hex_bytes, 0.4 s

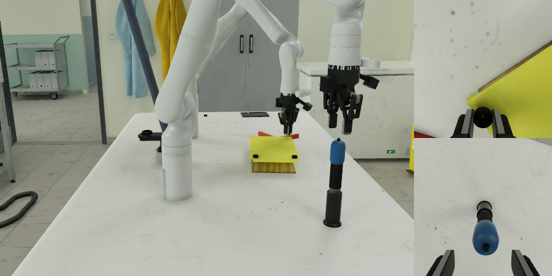R 331 266 1045, 0 100 0, 27 0 -96, 59. L 325 446 1684, 0 100 0, -65 0 -76, 19. Camera 1303, 0 28 96, 100 1 0

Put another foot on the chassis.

8008008008008008005017F980287B800800800CE1
